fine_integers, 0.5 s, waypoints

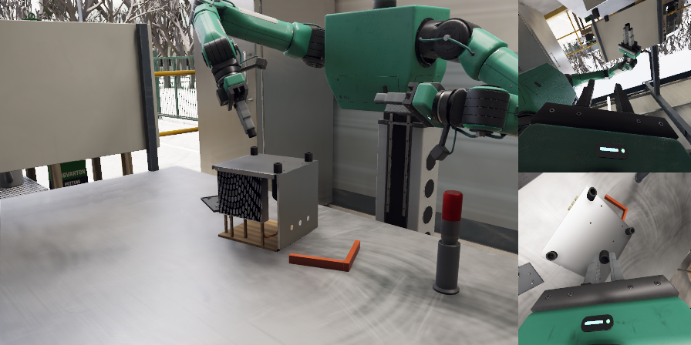R 602 -12 275, 0 51 -86, 49 75 45, 18. L 474 295 338, 0 -100 0, 87 0 50, 37. Camera 1343 864 438, -64 -73 -24, -75 67 -3
60208,-1161,27543,-7412,-28088,-7756,1820,47355,29510,33834,14126,8119,-8164,3748

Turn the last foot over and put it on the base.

64670,-3171,25495,-7902,-29909,-2530,0,47374,29488,33822,14128,8134,-8170,3748
